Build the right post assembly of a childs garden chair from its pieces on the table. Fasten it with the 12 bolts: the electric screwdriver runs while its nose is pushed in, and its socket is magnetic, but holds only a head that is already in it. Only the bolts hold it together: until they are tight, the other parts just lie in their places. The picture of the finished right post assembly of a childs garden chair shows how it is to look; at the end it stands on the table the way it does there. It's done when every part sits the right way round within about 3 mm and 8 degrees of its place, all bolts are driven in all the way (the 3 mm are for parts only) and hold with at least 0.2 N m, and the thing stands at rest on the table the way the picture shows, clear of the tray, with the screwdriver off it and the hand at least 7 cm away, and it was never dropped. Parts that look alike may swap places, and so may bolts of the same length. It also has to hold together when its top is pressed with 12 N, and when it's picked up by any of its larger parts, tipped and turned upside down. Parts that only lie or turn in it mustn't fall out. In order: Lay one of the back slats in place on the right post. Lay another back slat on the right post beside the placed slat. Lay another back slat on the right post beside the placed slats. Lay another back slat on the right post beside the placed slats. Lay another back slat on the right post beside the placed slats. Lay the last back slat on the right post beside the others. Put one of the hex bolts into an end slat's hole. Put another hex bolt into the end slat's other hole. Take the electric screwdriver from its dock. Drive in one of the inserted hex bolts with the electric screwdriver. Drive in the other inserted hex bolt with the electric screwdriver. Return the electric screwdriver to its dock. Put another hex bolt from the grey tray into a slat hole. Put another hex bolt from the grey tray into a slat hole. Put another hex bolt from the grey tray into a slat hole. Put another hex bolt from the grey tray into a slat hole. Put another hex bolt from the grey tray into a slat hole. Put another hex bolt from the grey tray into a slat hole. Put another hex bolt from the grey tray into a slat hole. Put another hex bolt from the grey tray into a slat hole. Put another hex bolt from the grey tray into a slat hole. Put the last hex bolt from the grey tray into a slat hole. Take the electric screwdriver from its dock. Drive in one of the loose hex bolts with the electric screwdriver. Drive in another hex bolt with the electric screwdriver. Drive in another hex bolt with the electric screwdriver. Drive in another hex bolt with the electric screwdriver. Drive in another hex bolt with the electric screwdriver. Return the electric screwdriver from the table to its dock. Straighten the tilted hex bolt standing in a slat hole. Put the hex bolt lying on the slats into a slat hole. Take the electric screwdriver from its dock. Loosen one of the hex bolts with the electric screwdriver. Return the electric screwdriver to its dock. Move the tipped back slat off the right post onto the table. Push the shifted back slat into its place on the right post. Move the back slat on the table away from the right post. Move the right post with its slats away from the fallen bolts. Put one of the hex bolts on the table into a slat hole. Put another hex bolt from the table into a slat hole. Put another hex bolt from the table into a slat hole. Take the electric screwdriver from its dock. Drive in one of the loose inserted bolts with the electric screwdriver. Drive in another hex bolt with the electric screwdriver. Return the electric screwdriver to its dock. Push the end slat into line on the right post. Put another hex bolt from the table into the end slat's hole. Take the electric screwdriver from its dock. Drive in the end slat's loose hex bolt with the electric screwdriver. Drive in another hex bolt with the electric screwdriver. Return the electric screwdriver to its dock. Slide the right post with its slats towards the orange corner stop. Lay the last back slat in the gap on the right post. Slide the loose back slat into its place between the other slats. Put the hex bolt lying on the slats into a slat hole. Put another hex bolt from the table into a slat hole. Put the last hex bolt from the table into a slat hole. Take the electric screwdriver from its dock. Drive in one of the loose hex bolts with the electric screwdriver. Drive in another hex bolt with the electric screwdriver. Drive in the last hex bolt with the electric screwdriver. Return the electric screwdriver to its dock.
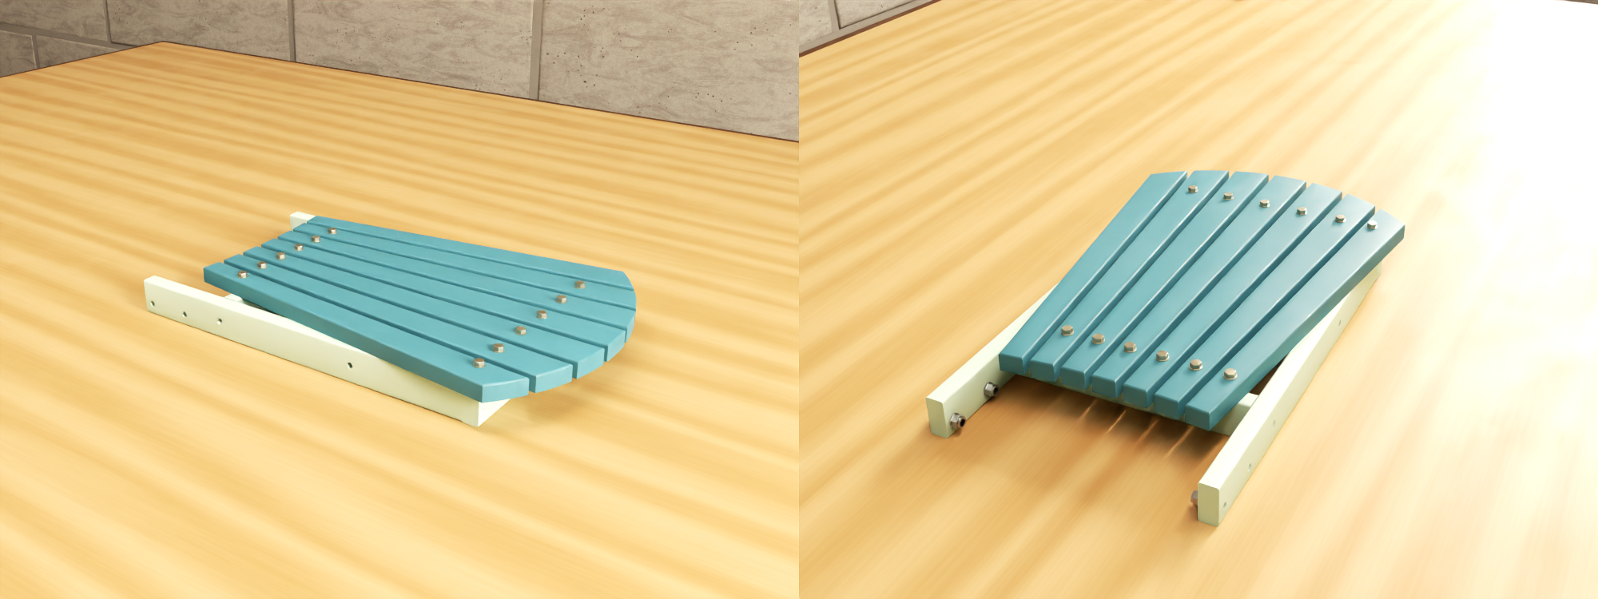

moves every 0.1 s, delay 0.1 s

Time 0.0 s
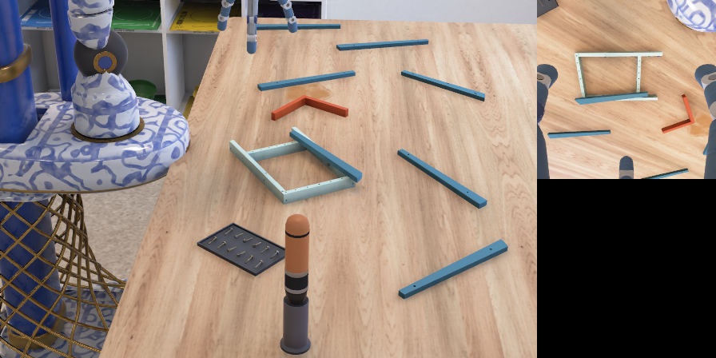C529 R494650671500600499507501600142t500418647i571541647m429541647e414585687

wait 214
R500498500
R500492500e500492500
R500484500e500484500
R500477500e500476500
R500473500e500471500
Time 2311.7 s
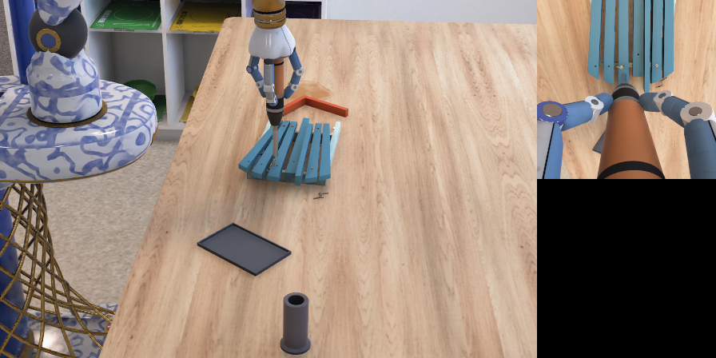C529 R504677655506600506576500435029t500476645i520511646m482510645e432569658

R498499511t501523488
R496500521t501523488
R494501530t501523488
R494502535t501523488
R494501535t501523488
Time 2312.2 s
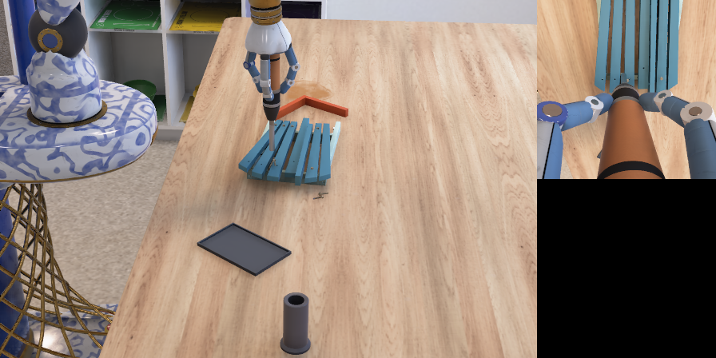C529 R502678664506600506576500435029t500476645i520511646m482510645e431569660

R494500533t501523488
R495500529t501523488
R496500525t501523488
R496500520t501523488
R496500515t501523488
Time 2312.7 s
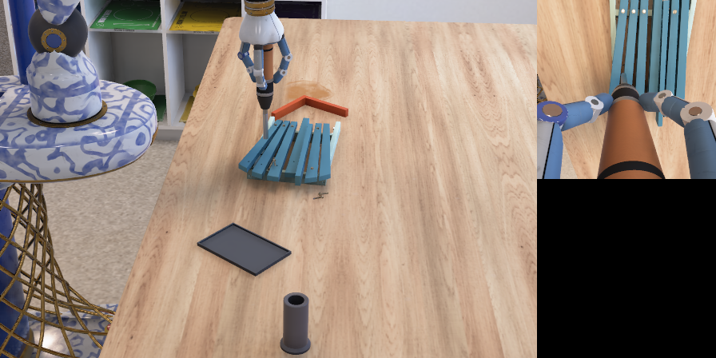C529 R498679680506600506576499435029t500476645i520511646m482510645e429568665

R498499508t501523488i474479480
Rt501523488
Rt501523488
Rt501523488
Rt501523488
Rt501523488
Rt501523488
Rt501523488
Rt501523488
Rt501523488
Rt501523488
Rt501523488
Rt501523488
Rt501523488
Rt501523488
Rt501523488
Rt501523488m515490492
Rt501523488
Rt501523488
Rt501523488
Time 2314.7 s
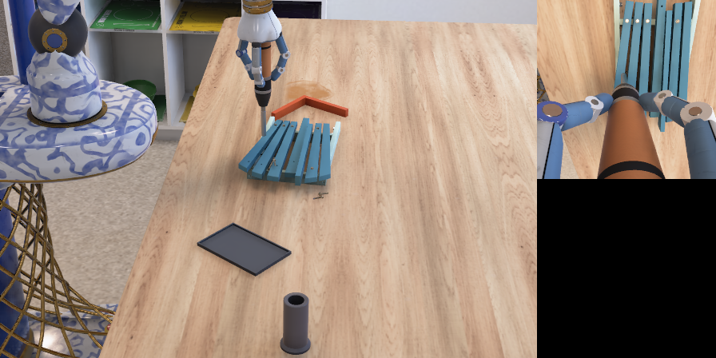C529 R497679682506600506576500435029t500476645i520511646m482510645e429568666

Rt501523488
Rt501523488
Rt501523488
Rt501523488
Rt501523488
Rt501523488
Rt501523488
Rt501523488
Rt501523488
Rt501523488
Rt501523488
Rt501523488
Rt501523488
Rt501523488
Rt501523488
Rt501523488
Rt501523488
Rt501523488
Rt501523488
Rt501523488
Rt501523488m515491492
Rt501523488
Rt501523488
Rt501523488
Rt501523488
Rt501523488
Rt501523488
Rt501523488
Rt501523488
Rt501523488
Rt501523488
Rt501523488
Rt501523488
Rt501523488
Rt501523488
Rt501523488
Rt501523488
Rt501523488
Rt501523488
Rt501523488
Rt501523488
Rt501523488
Rt501523488
Rt501523488
R501499498498500500500t501523488
R503498494493500502500t501523488
R505497490489500503500t501523488
R507497488487500503500t501523488
R507498488487500503500t501523488
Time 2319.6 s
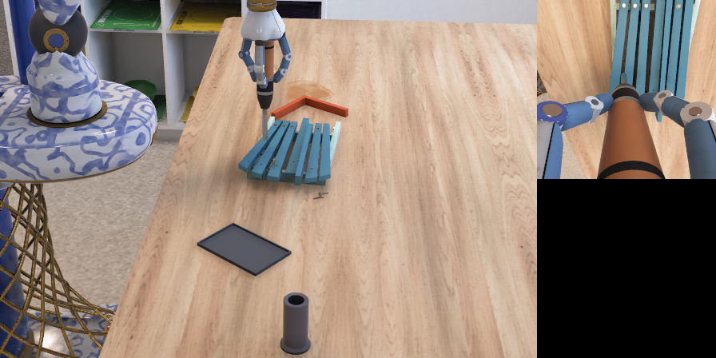C529 R499678679503600493576493436029t500476645i520511646m482510645e432570668

R507498488487501503500t501523488
R507498488486501503500t501523488
R507498488486500503500t501523488
R507499489488500503500t501523488
R507499488491500502500t501523488
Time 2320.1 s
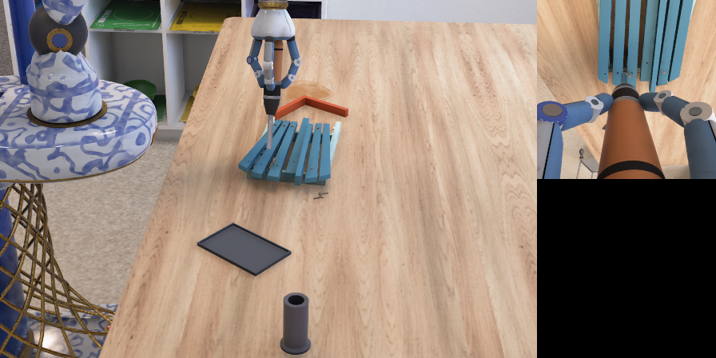C529 R503678672499596472576483438029t500476645i520511646m482510645e437572673

R505501489495500502500t501523488
R503502492t501523488
R502503495499500500500t501523488
Rt501523488
Rt501523488
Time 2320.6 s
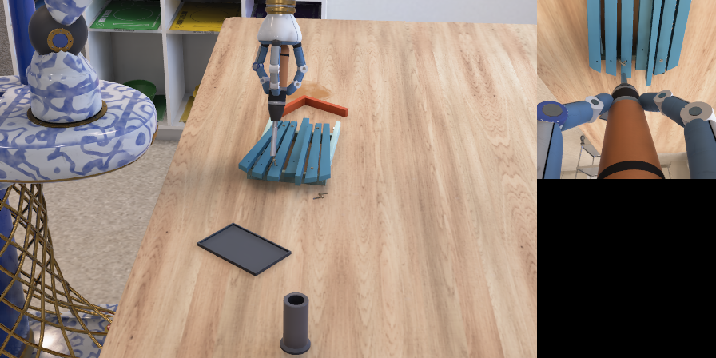C529 R505680668497594465577480439029t500476645i520511646m482510645e442575674

Rt501523488
Rt501523488
Rt501523488
Rt501523488
Rt501523488
Rt501523488
Rt501523488
Rt501523488
Rt501523488
Rt501523488
Rt501523488
Rt501523488
Rt501523488
Rt501523488
Rt501523488
Rt501523488
Rt501523488
Rt501523488
Rt501523488
Rt501523488
Rt501523488
Rt501523488
Rt501523488
Rt501523488
Rt501523488
Rt501523488
Rt501523488
Rt501523488
Rt501523488
Rt501523488
Rt501523488
Rt501523488
Rt501523488
Rt501523488
Rt501523488m514490492
Rt501523488
Rt501523488
Rt501523488
Rt501523488
Rt501523488
Rt501523488m514491492
Rt501523488
Rt501523488
Rt501523488
Rt501523488
Rt501523488
Rt501523488
Rt501523488
Rt501523488
Rt501523488
Rt501523488
Rt501523488
Rt501523488
Rt501523488
Rt501523488
Rt501523488
Rt501523488
Rt501523488
Rt501523488
R500498499t501523488
R496497496504499497500t501523488
R492496492508499493500t501523488
R488495489511499492500t501523489
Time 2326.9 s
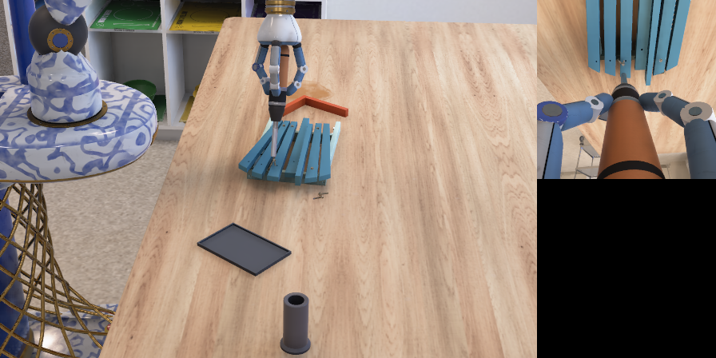C529 R505679668498594467577480439029t500476645i520511646m482510645e440574673

R488495488511499492500t501523488
R489496489511499492500t501523488
R489496489512499492500t501523488
R489496489512499492500t501523488
R490497489510499492500t501523488
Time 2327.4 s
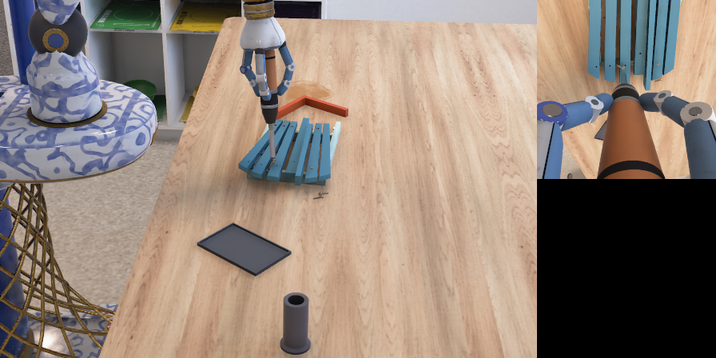C529 R500678662514599490575483436029t500476645i520511646m482510645e425567664

R493499491507499494500t501522488i474479479
R495501495t501523488
R498501498501500499500t501522488
Rt501522489
Rt501522488
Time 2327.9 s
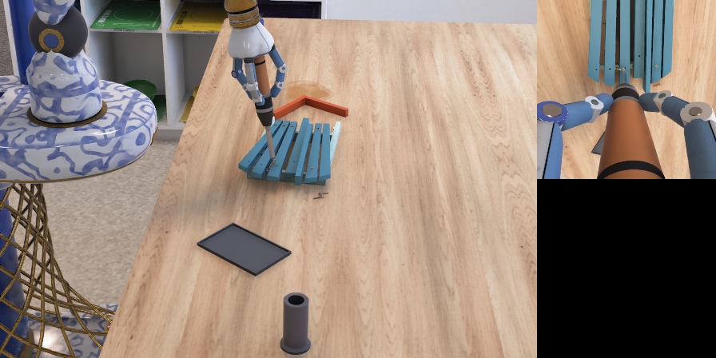C529 R497679659520598498575483436029t500476645i520511645m482510645e421566662

Rt501522488
Rt501522488
Rt501523489
Rt501523489
Rt501522489
Rt501523488
Rt501523488
Rt501523489
Rt501523489
Rt501523488
Rt501523488
Rt501523488
Rt501523489
Rt501523489
Rt501523488m515492492
Rt501523488
Rt501523488
Rt501523488
Rt501523488
Rt501523488
Rt501523488
Rt501523488
Rt501523488
Rt501523488
Rt501523488
Rt501523488
Rt501523488
Rt501523488
Rt501523488
Rt501523488
Rt501523488
Rt501523488m514491492
Rt501523488
Rt501523488
Rt501523488
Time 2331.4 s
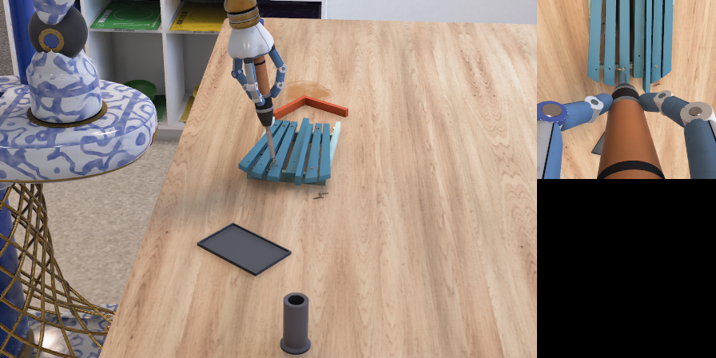C529 R497679659520598498575483436029t500476645i520511645m482510645e421566662

Rt501523488
Rt501523489
Rt501523489
Rt501523488
Rt501523488
Rt501523488
Rt501523489
Rt501523489
Rt501523488i474478479
Rt501523488
Rt501523488
Rt501522489
Rt501522489
Rt501523488
Rt501523488
Rt501523489
Rt501522489
Rt501522489
Rt501523488
Rt501523488
Rt501523489
Rt501522489
Rt501522489
Rt501523489
Rt501523489
R500500502t501523489
R501501504t502523489
R502501505t502523488
R502501503t502523488
R501501502t502523488
R500501501t502523488
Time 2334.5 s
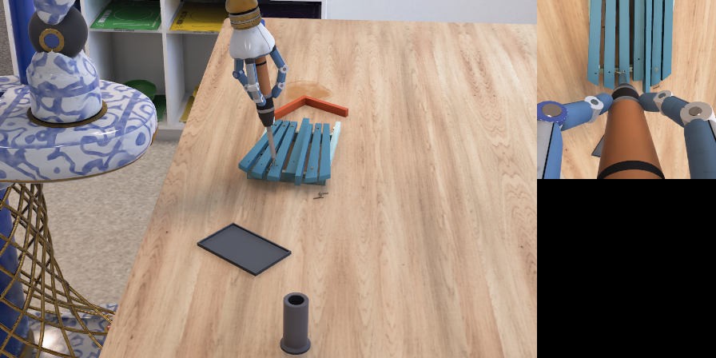C529 R498680660520598498575483435029t500476645i520511645m482510645e423566662

Rt502523489
R500500500t502523489
R500500500t502523489
R500500500t502523488m515492492
R499500500t502523488
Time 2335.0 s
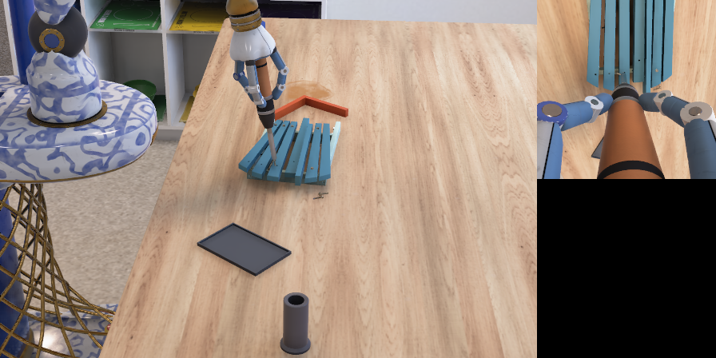C529 R498681660520598498575483436029t500476645i520511645m482510645e423566662

Rt502523488i474479479
Rt502523489i474479480
R500499500t502522489
Rt502523488
Rt502523488i474479479
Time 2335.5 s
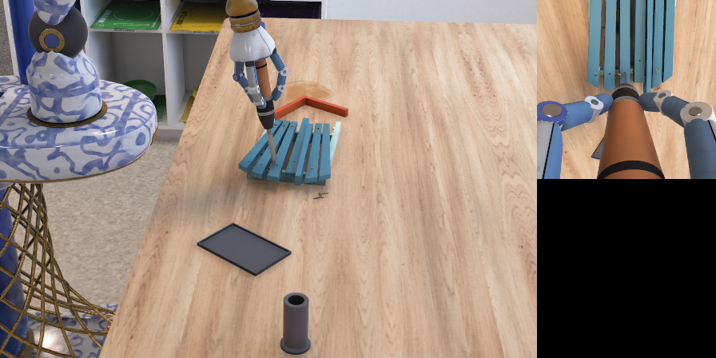C529 R498681660520598498575483436029t500476645i520511645m482510645e424566662

Rt502523488
Rt502522489
Rt502522489
R500500500t502523489
R500502500t502523488
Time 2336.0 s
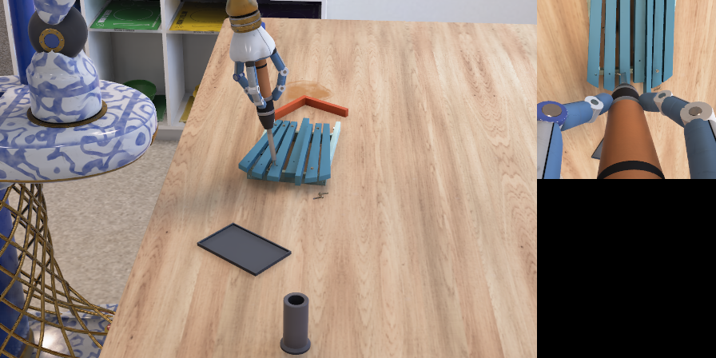C529 R498681660520598498575483436029t500476645i520511645m482510645e424566662

R501503499t502522489i474479480
R501504499t502522489i475479480
R501504499t502522489
R500504500t502522489
R500504500t502522489
